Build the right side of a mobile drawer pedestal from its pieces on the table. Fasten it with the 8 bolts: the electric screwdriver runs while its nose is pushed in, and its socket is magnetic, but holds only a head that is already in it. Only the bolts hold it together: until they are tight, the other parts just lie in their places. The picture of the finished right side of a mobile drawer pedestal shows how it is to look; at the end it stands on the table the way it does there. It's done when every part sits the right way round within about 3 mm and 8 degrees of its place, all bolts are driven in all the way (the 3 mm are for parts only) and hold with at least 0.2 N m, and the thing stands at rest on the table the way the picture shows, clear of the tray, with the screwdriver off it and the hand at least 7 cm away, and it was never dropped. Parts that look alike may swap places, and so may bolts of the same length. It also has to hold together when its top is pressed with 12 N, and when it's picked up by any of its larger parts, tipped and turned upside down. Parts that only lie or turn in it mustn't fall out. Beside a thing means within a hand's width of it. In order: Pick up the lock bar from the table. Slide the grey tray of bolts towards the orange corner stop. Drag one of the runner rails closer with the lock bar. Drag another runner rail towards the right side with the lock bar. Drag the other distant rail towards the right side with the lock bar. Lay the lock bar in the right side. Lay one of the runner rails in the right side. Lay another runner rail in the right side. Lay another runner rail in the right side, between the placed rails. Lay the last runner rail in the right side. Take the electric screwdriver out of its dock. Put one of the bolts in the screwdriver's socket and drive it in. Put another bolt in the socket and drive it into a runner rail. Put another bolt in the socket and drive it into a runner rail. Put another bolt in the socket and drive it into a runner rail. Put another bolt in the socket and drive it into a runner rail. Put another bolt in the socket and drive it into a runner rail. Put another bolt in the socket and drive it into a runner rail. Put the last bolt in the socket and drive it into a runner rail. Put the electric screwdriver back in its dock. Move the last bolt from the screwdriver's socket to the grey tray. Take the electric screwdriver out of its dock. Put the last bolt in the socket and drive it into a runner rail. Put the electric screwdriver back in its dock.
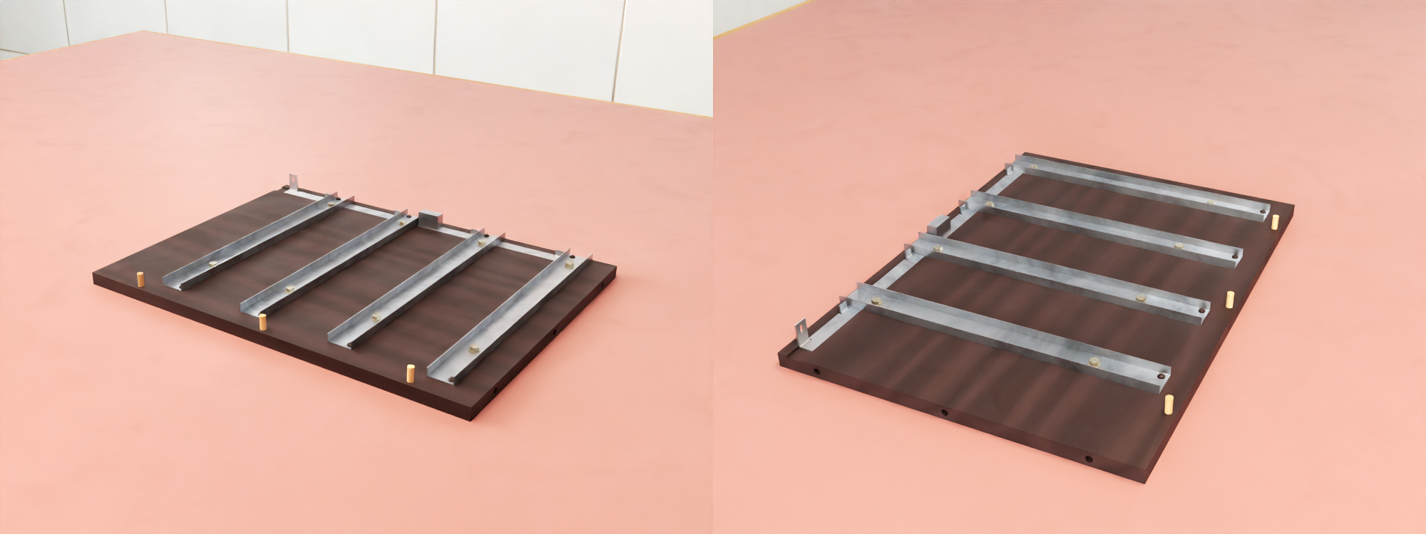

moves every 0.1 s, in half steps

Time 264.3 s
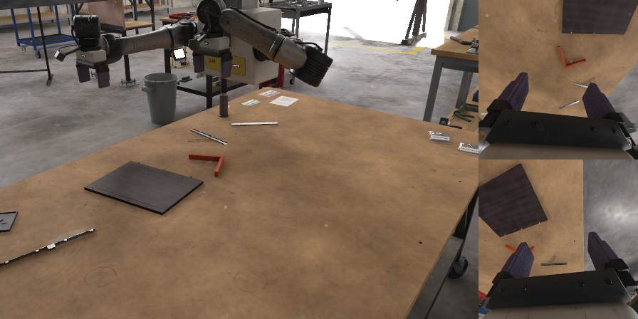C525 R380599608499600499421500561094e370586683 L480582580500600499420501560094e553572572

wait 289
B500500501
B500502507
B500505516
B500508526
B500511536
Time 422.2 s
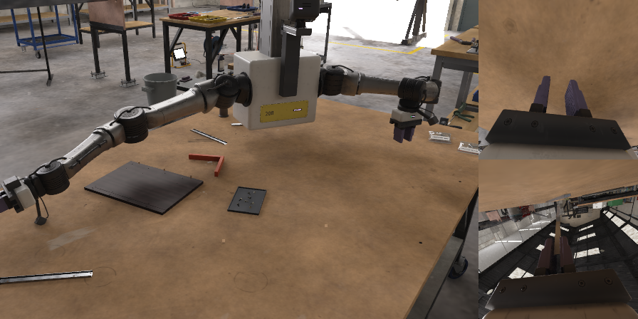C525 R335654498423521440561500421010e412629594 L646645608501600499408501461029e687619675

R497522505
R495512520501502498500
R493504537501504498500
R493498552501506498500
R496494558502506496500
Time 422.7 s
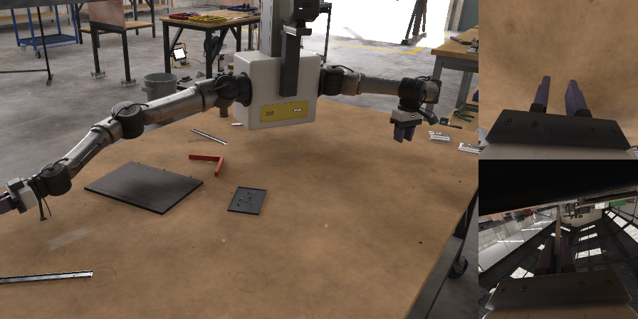C525 R334657504421521442559500420010e406626601 L646645608501600499408501461029e687619675

R503492557502506496500
R507492554504506497500e472444549
R513494551504504497500
R518494551502504496500
R523494549e488452539
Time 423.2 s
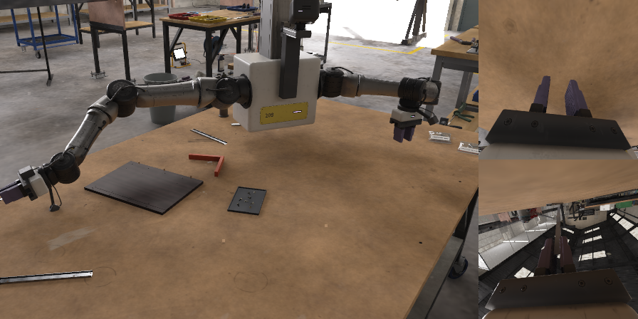C525 R336655518420524446556500417010e400611613 L646645608501600499408501461029e687620675

R529500545501502498500 Le501496503
R535502542e491464533
R538500541500502500500
R541504535500502500500
R542502532
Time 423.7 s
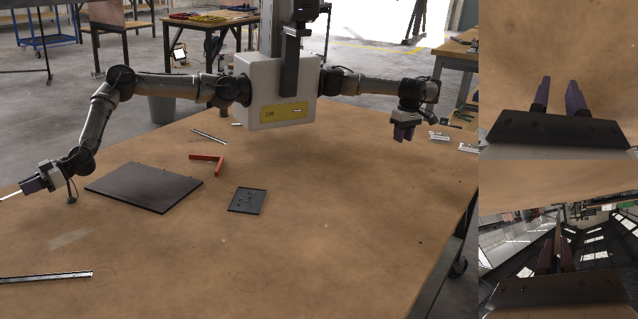C525 R346655529419525447555500416010e398601622 L646645608501600499408501461029e687619675

R544500528
R546500524
R547500523500498500500
R546502520
R527490513500498500500
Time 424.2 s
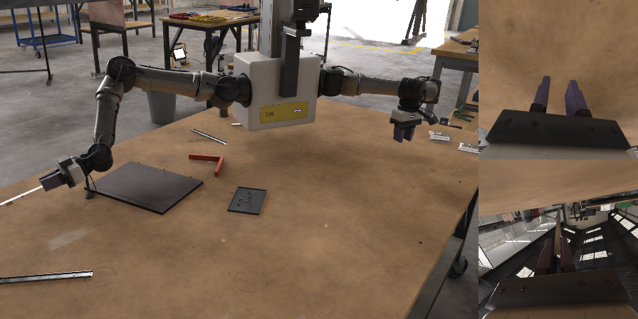C525 R356655536419525446555500417010e398595626 L646645608501600499408501461029e687619675

R507476503
R496464498
R496462500
R500476500
hold
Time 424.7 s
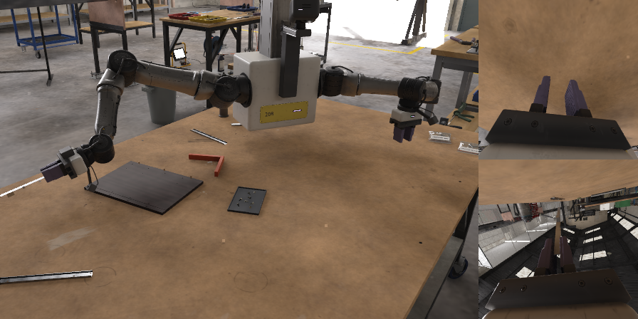C525 R358648537420525446556500417010e398591629 L646645608501600499408501461029e687619675

R500500500
hold
hold
hold
hold
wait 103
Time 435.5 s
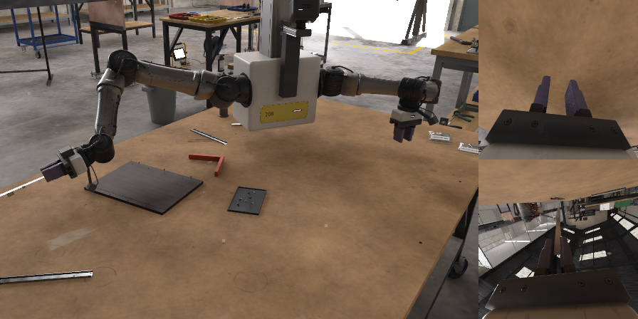C525 R358648537420525446556500417010e398591629 L646645608501600499408501461029e687619675

R488500492
R472500480
R449502467499502502500
R432502456
R422502451
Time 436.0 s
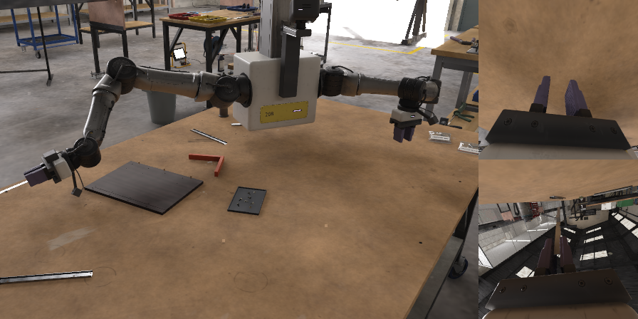C525 R347649529419524447555500417010e398596625 L646645608501600499408501461029e687619675

R418502449499502502500
R417504447498502504500
R418502445
R425502448
R433502454496502503500
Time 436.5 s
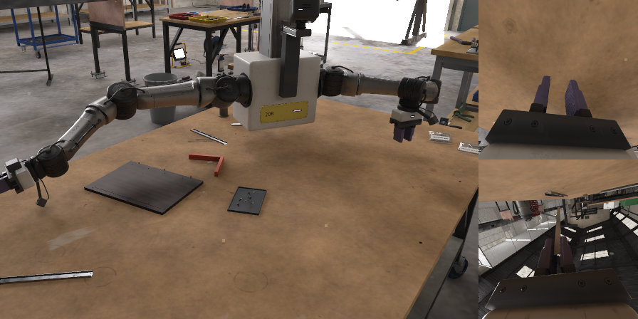C525 R327649517418523447554500416010e401614611 L646645608501600499408501461029e687619675

R451512468
R473528482
R489532490
R495530496
R502522496
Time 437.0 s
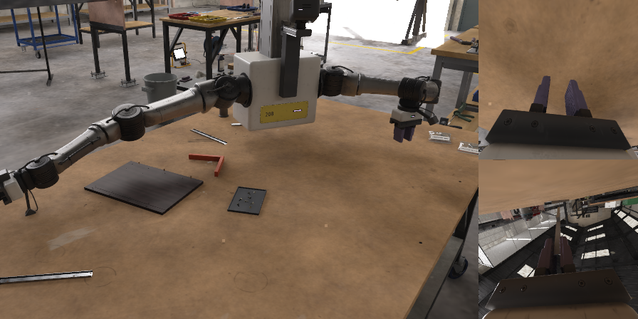C525 R320656512418522448553499415010e408629599 L646645608501600499408501461029e687619675

R509516491500498500500
R522510482502496501500
R535504474500494500500
R543500470501492498500
R547498472501492498500
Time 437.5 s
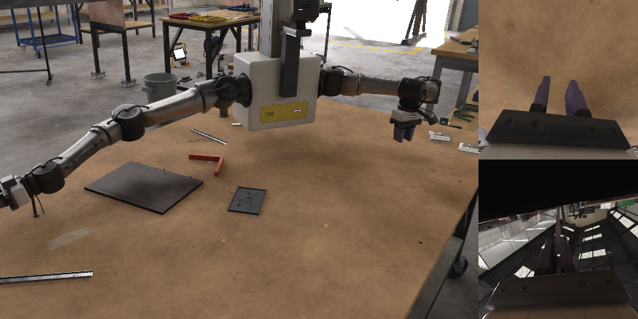C525 R328658507420522445557500418010e408629599 L646645608501600499408501461029e687619675

R549498477501492498500
R549498481501492498500
R551496487501492498500
R554496490501494498500
R553494497502494496500
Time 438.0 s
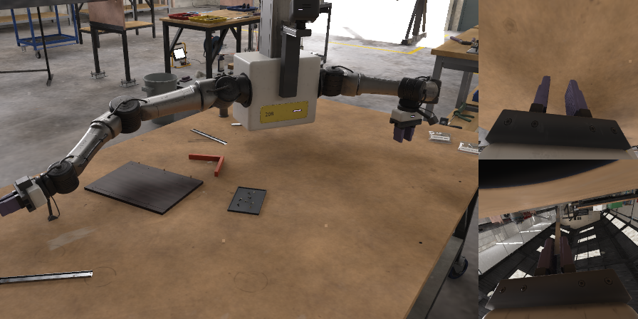C525 R341657503423523440562500421010e405624603 L646645608501600499408501461029e687619675

R553496501502494496500
R553496506504496497500
R553498510503496499500
R551498514501496498500
R547498518501496498500
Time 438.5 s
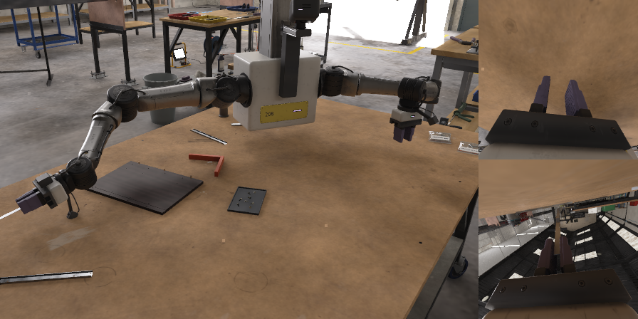C525 R354656505426525438564500423010e402616609 L646645608501600499408501461029e687619675

R545500522501496498500
R545502526e490476524
R546500529500498500500
R543500530500498500500
R540500533
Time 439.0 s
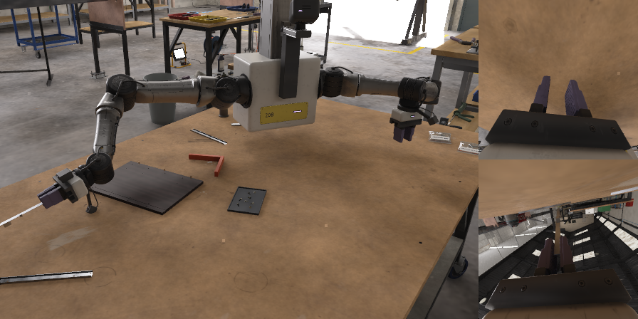C525 R367656513428526436566500425010e399608615 L646645608501600499408501461029e687620675

R537502533
R534500536
R530500539
R528500543
R528502543
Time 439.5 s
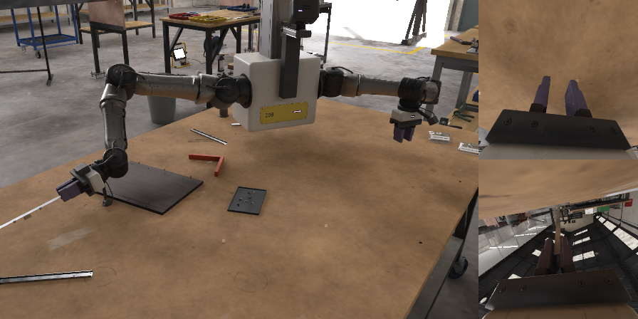C525 R375656522428526436566499425010e399601620 L646645608501600499408501461029e687620675

R528502543500502500500
R526502543500504500500
R522502546
R518500546500504500500
R511492537
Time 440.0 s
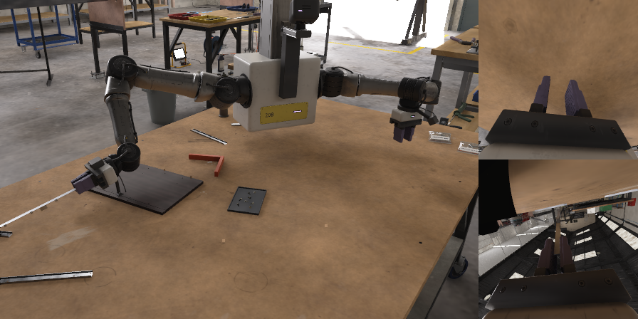C525 R381656533426526437565499424010e399594625 L646645608501600499408501461029e687620675

R504478515
R500466500
R502462496e499488515
R503470499
hold
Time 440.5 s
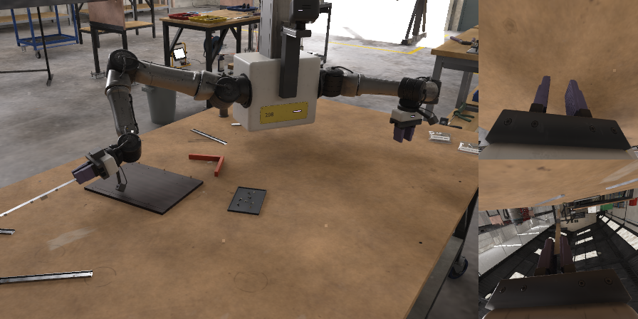C525 R382649535426526438564499423010e399590629 L646645608501600499408501461029e687619675

R500498500
hold
hold
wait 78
L500498500
L500494500
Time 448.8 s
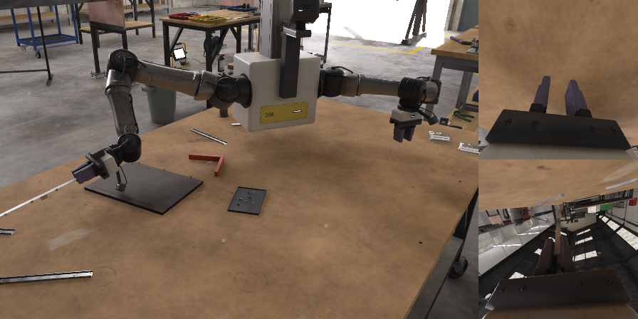C525 R382649535426526438564499423010e399590629 L646645608501600499408501461029e687620675

L500488500e499488502
R500502500 L500482500
L500478500e501474503
R500504500 L500476500
Re497484488 L500468500e501466503
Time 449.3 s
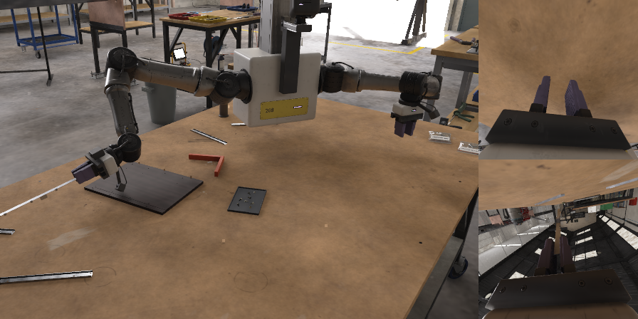C525 R382649535426526438564499423010e398588627 L646640608501600499408501461029e687615675

Re497484483 L500466500e499462502
Re498478481 L501460498e501456503
Re498482481 L500462500e499460502
Re500482482 L500458500e500458500
Re501482480 L500456500e500456500
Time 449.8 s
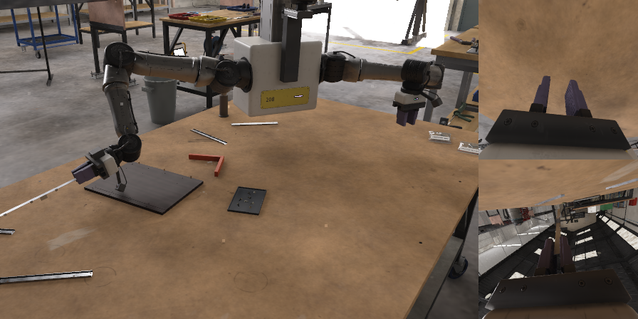C525 R382649535426526438564499423010e398583623 L646629608501600499408501461029e687604675

Re501482480 L500456500e500456500
Re501480480 L500454500e500454500
Re502482481 L500454500e499454502
Re502482481 L500454500e500454500
Re502484483 L500456500e500456500
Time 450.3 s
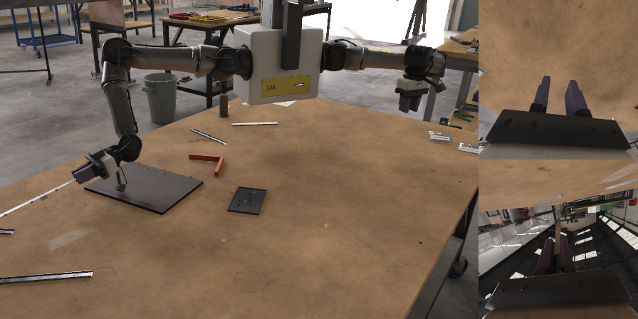C525 R382649535426526438564499423010e399578618 L646618608501600499408501461029e687593675

Re503484484 L498458499e500458500
Re503486484 L498462499e500460500
R500500500 L500464500e499464502
L500466500
Re503492490 L500474500e501472503
